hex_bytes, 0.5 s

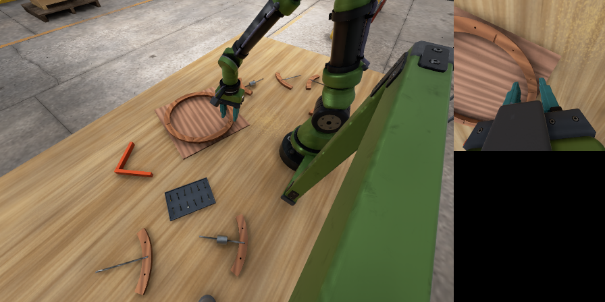R 11 473 486, 1 100 1, 92 0 -39, 41. Camera 534, 0 83 55, 100 0 0

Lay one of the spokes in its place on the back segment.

CCB7526A67478AA42C85E
